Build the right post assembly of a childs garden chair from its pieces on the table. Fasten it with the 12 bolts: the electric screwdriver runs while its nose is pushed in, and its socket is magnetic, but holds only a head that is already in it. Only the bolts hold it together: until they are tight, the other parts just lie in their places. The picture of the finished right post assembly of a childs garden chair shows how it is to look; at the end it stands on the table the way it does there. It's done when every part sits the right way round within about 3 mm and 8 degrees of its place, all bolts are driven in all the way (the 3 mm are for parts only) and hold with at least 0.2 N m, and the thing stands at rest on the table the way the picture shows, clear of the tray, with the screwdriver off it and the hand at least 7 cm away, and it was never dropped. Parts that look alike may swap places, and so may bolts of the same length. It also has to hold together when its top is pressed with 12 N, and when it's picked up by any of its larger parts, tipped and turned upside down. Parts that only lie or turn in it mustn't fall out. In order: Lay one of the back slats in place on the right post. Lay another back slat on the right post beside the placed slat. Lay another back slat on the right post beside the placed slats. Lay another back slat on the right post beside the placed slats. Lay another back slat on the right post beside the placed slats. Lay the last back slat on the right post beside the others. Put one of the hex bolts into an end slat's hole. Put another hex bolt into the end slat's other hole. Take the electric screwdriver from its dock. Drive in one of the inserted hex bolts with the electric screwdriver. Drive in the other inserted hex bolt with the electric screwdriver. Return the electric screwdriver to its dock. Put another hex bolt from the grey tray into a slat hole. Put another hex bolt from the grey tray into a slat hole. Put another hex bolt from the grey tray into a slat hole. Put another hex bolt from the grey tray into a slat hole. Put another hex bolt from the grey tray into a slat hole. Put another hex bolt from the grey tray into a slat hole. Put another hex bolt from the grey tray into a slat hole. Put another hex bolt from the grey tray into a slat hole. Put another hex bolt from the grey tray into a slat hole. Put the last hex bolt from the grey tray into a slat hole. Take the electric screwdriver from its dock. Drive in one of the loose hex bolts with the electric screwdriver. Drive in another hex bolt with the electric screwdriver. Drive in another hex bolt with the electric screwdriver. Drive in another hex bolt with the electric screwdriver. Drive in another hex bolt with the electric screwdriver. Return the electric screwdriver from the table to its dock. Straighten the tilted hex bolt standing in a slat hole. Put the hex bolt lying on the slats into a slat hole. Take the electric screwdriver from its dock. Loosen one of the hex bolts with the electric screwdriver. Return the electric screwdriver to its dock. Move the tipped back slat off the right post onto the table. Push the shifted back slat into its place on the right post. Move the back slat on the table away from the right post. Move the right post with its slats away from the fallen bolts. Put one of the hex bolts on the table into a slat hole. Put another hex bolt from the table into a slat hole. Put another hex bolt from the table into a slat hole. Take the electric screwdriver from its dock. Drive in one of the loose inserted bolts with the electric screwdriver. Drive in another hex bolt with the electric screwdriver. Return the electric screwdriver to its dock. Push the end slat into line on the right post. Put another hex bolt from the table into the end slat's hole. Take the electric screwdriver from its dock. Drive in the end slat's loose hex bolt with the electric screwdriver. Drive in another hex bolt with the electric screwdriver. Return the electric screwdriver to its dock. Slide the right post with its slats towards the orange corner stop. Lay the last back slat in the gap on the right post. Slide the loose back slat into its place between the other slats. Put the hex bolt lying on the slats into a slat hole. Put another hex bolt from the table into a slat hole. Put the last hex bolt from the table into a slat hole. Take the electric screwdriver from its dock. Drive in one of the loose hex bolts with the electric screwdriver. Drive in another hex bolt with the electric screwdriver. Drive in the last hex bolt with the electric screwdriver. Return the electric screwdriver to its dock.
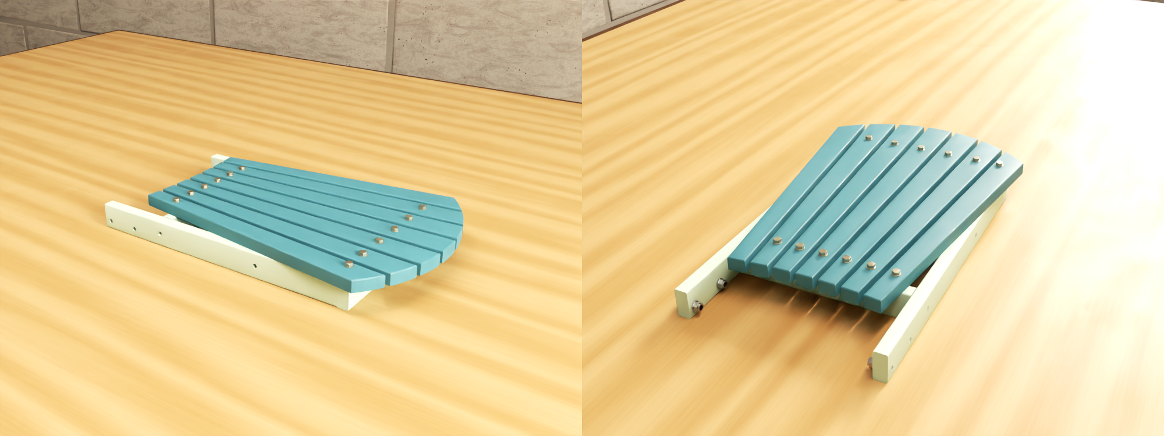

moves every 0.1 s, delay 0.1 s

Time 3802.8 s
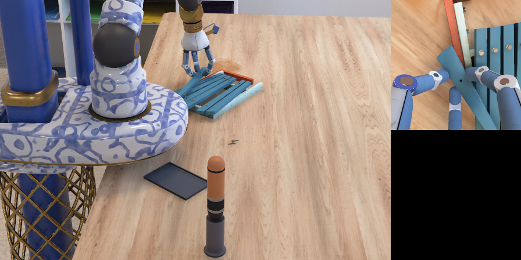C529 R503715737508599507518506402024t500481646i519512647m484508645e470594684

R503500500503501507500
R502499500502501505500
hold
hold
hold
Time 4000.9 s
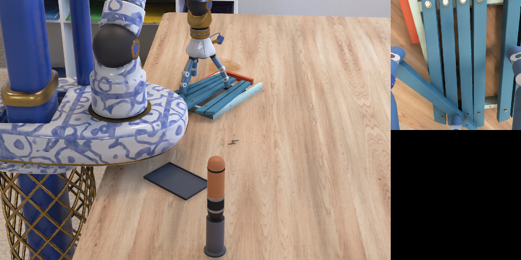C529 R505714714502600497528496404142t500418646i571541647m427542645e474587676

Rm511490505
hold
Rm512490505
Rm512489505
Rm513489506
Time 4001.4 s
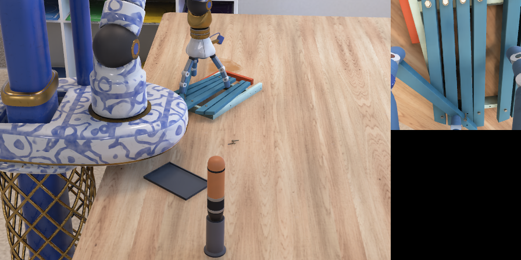C529 R505714714502600497528496404142t500418646i571541647m427542646e474587676

hold
hold
Rm514489505
hold
hold
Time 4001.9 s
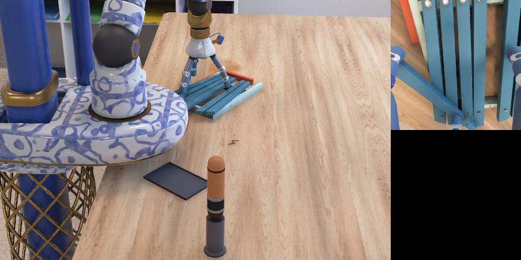C529 R505713713502600497528496404142t500418646i571541647m428542646e474587676

Rm514488506
hold
Rm515488506
hold
hold
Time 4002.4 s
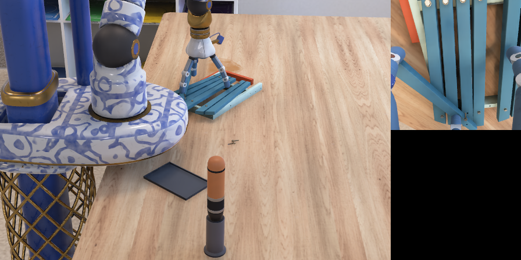C529 R505713713502600497528496404142t500418646i571541647m428542646e474587676

hold
Rm516488506
hold
R501504502
R500504502503499497500m516487506
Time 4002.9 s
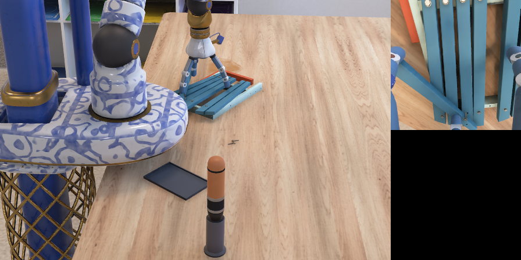C529 R505713714502600497528496404142t500418646i571541647m428542646e474587676

Rm517487506
R500504502502499497500
hold
hold
hold
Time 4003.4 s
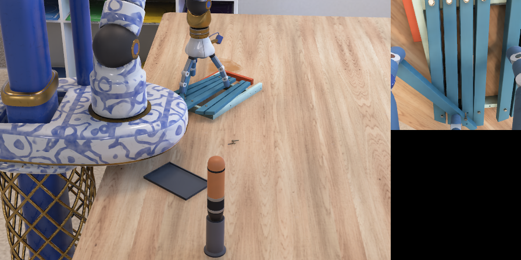C529 R504713714502600496530496405142t500418646i571541647m429541647e473587676

hold
hold
Rm517487505
hold
hold
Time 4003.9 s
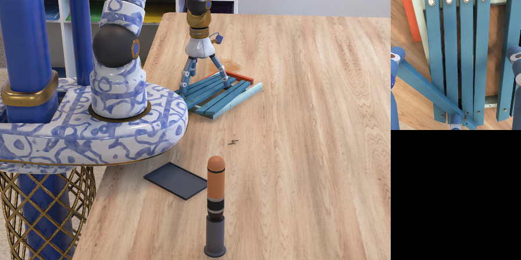C529 R504713714502600496530496405142t500418646i571541647m429541646e473587676

hold
Rm517488506
hold
hold
hold
hold
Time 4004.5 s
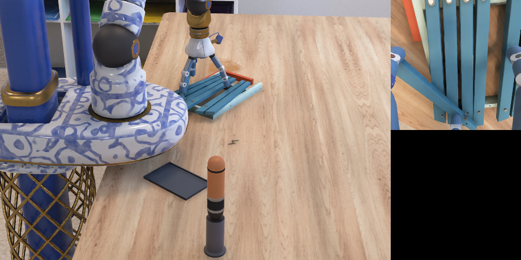C529 R504713714502600496530496405142t500418646i571541647m429541646e473587676

hold
hold
Rt500500501
hold
Rm517488506
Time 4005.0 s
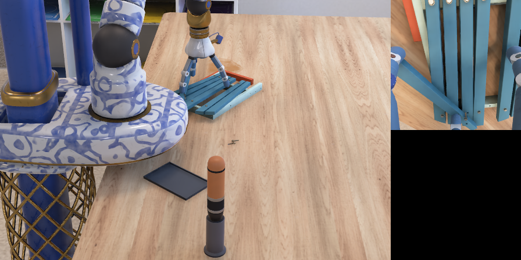C529 R504713714502600496530496405142t500418647i571541647m429541646e473587676

Rt500501500
hold
Rt500500499
hold
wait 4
Rm517489506
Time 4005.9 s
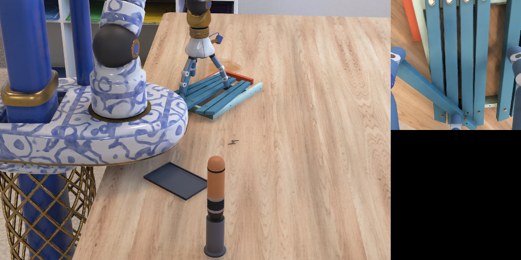C529 R504713714502600496530496405142t500418646i571541647m429541647e473587676

hold
hold
hold
hold
hold
hold
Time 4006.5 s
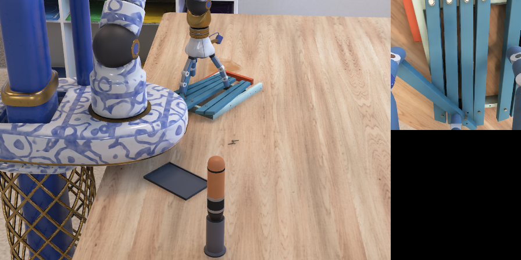C529 R504713714502600496530496405142t500418646i571541647m429541647e473587676

hold
hold
hold
hold
hold
hold
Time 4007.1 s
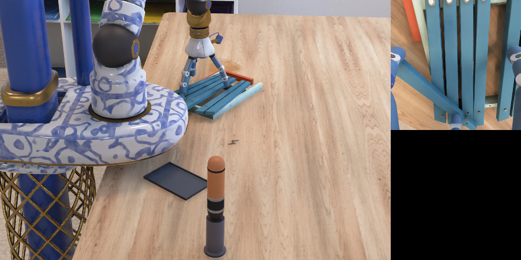C529 R504713714502600496530496405142t500418646i571541647m429541647e473587676

hold
hold
hold
hold
hold
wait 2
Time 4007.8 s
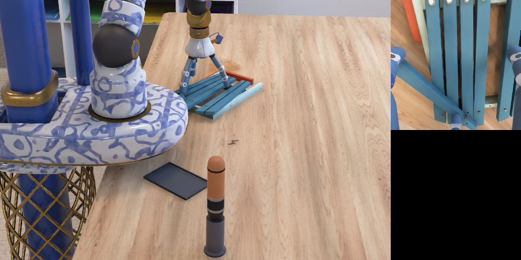C529 R504713714502600496530496405142t500418646i571541647m429541647e473587676

hold
hold
hold
Rm517489505
hold
hold
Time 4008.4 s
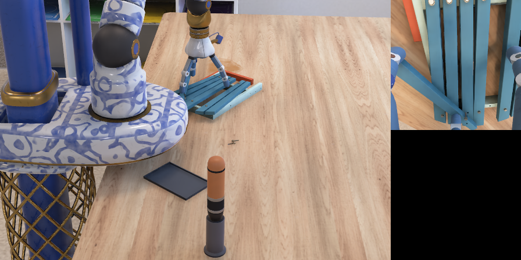C529 R504713714502600496530496405142t500418646i571541647m429541647e473587676

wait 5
Rm516489506
hold
hold
hold
hold
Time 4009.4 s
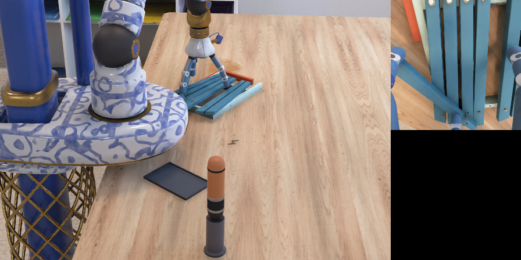C529 R504713714502600496530496405142t500418646i571541647m429541647e473587676

Rm516489505
hold
hold
hold
hold
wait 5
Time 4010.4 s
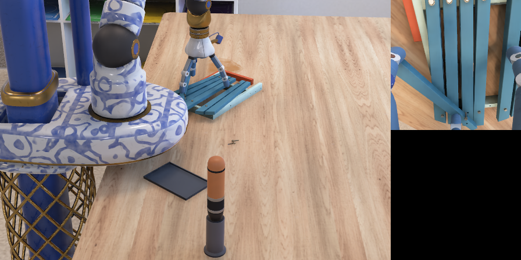C529 R504713714502600496530496405142t500418646i571541647m429541647e473587676

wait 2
R501504502503500497500
Rm516490505
R501504503503499497500
R500504503
hold
Rm514490505
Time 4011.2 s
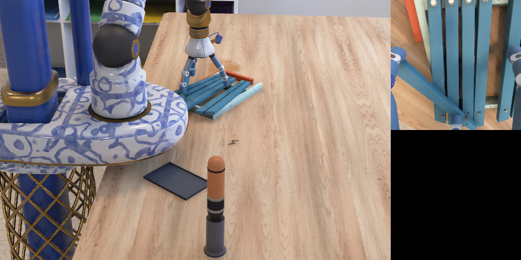C529 R504713714502600497530496405142t500419647i571541647m429541647e473587676

Rm507495503
Rm503497502
Rm499501500
Rm497502500
Rm496502499
